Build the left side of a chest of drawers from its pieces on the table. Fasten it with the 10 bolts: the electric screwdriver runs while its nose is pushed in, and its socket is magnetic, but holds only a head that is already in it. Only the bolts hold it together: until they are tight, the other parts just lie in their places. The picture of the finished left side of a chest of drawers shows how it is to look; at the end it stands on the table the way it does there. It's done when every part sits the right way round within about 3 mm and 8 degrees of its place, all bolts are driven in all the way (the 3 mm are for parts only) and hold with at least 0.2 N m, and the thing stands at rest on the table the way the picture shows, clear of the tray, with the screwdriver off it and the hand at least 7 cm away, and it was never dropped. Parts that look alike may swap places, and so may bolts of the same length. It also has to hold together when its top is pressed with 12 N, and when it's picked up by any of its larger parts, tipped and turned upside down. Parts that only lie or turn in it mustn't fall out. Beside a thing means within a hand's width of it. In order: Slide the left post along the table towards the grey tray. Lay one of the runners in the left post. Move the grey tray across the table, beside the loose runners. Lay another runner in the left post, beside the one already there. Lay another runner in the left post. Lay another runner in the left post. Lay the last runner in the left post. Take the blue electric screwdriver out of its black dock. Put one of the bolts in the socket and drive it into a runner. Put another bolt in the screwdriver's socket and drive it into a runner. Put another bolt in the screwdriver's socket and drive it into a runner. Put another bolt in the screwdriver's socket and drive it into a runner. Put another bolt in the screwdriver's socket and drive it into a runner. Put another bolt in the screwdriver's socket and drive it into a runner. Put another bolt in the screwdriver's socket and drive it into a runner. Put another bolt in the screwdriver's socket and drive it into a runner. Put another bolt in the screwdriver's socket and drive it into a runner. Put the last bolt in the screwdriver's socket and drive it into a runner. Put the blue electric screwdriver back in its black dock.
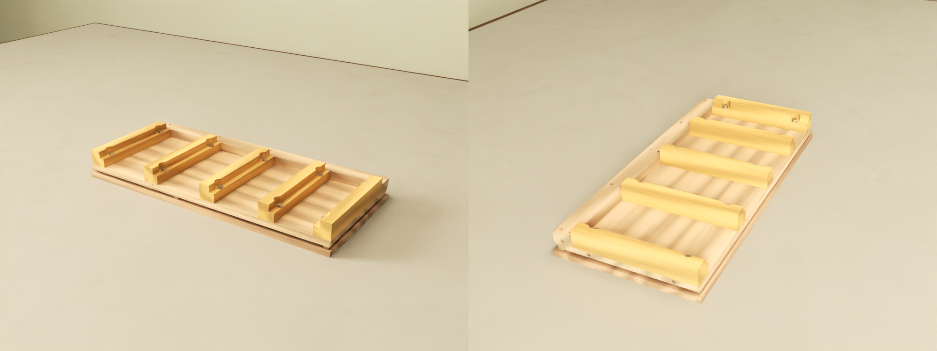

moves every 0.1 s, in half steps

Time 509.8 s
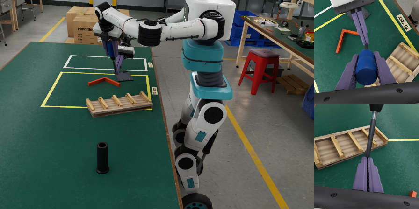C527 R455652634485556418402500518002e520607740 L452623617508589545593510465035e498570531

L500498502504564532500
L500500500506560530500
L500500500504524514500
R500498498 L500500500498478490500e500490498
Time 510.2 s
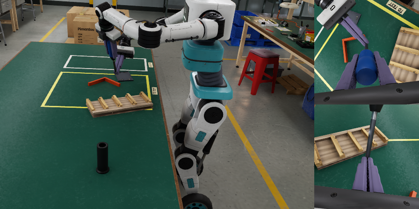C527 R455652634485556419402500518002e520607740 L452623617508589545578523441035e498572532

Re500496498 L502498500494452476500
L502498500494444472500
L502500500498460480500
L502504500500484492500
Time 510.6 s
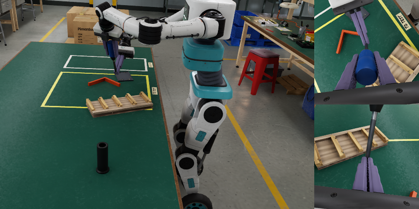C527 R455653634485556418402500518002e520607739 L453623617508589545595507469035e498568531

L500500500
L500498500
hold
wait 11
L500498500
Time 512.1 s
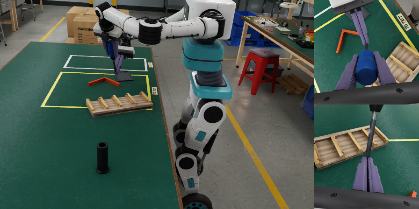C527 R455652634485556418402500518002e520607739 L452623617508589545595507469035e498568531

L500494500500502502500
L498488496500506502500
L496478492500508504500
L496470486502510506500
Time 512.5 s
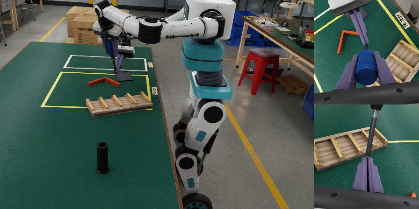C527 R455652633485555418402500518002e520607739 L452620616508589545593510465035e498568531

L496466484502510506500
L498472486502510504500
R500502500 L498480490500508504500
L498488494500506502500
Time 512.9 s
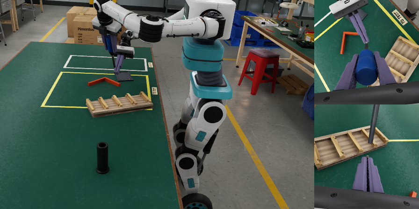C527 R455652633485556418402500518002e520607739 L451615613508589545590513459035e499566530

L500494498
hold
hold
hold
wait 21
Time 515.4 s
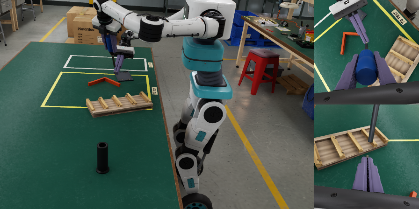C527 R455652633485556418402500518002e520607739 L451614613508589545590513458035e499565530

L500502502
L502510504
L502516508
L502518510
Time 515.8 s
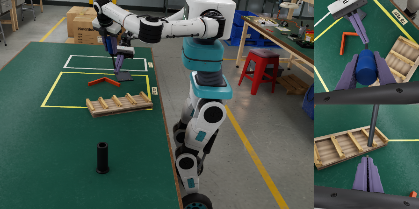C527 R455652633485556418402500518002e520607739 L452617614508589545590513458035e498567530

L502516510
L502516510
L502512508
R500498500 L502508506
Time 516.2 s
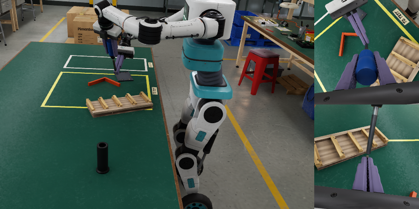C527 R455652633485556418402500518002e520607739 L452621616508589545590513458035e498568531

L502504502
L502502502
L500502502
L502502502
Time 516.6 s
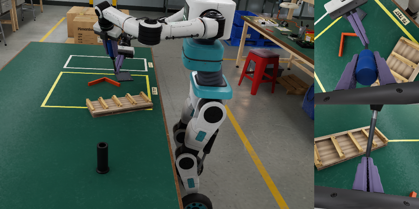C527 R455652633485556418402500518002e519607739 L452622617508589545590513458035e498569531

L502500500500492496500
L502500500498478490500
L502500500498468484500
L502500500496462480500
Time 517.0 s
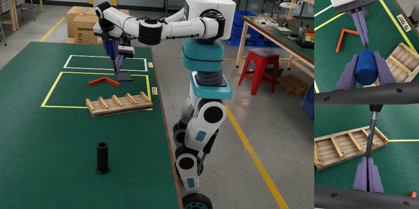C527 R455652633485556418402500518002e519607739 L453622617508589545597504475035e498569531

L502500500496456478500
L502500502496450474500
L502500500496444470500
L502500502494440470500
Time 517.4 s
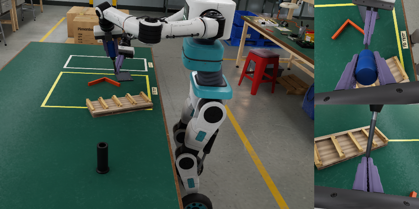C527 R455652633485556418402500518002e520607739 L453622617508589545597484516035e498568531

L502502502494436468500
R500498500 L502500502494434466500
L502500500494436468500
L502498502494442470500
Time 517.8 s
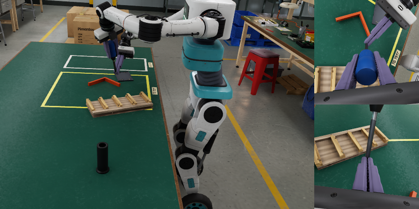C527 R455652634485556418402500518001e520607739 L453623617508589545572464559035e498566531

L502500500498474486500
L502500500502520510500
L500502500504548524500
L500502498504556526500
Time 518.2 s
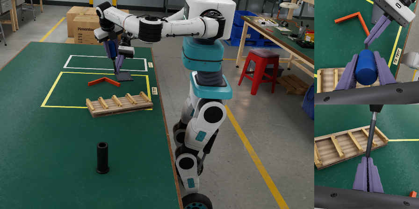C527 R455652634485556419402500518002e520607739 L453623617508589545583470546035e498566531

L500502498504540520500
L500500500502518508500
hold
hold
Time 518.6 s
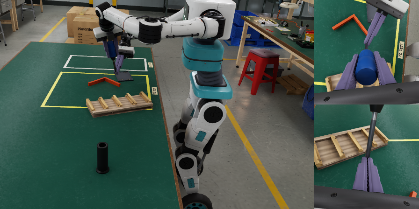C527 R455652633485556418402500518001e519607739 L453623617508589545590475534035e498568531

L502500500
hold
hold
hold
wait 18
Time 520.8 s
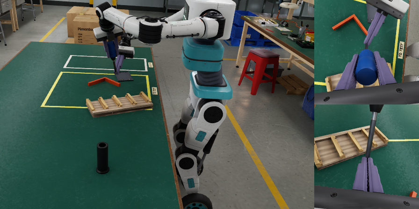C527 R455652633485556418402500518001e520607739 L453623617508589545590475534035e498568531

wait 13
R500500500500500500514
R500500500500500500511
hold
hold
hold
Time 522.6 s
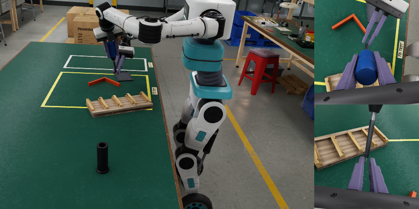C527 R455652634485556418402500518012e519607739 L453623617508589545590474534035e498568531

hold
hold
R502496506 L500490498
R504490514 L498482492500500502500
R506490524504496506500 L500482482494502504500
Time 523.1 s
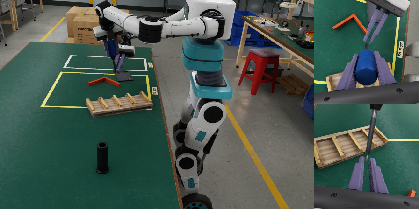C527 R456651636485556419402499518012e520606740 L453621616507589544591476534035e498567530

R508492530510488512500 L502488472486506506500
R508498530514482518500 L504502468480510508500
R506506528516478522500 L506514466474514508500
R506510524518476522500 L508520466472516508500
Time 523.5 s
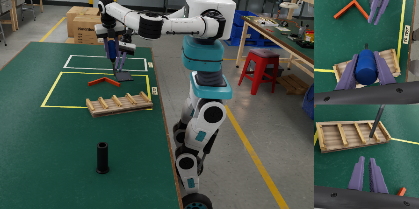C527 R457651642487563423401484503012e521603744 L454623608505596527595487530035e498563531

R506510524518476522500 L506520468472516508500
R506510522518476522500 L506522466470514508500
R506510522518476522500 L508522466470514508500e494480514
R506510522518476520500 L506526474478512506500
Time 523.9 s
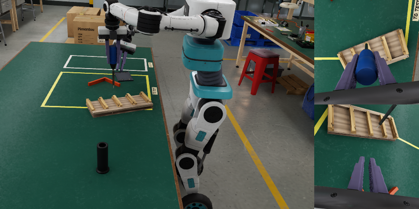C527 R458653647489571430407468482012e520600744 L455628601501600505598498520035e497560534

R506510524518474520500 L504532482484510504500
R506512522518472518500 L502528490
R506512522516472518500 L502516498
R506510522516472518500 L500506500500500500500
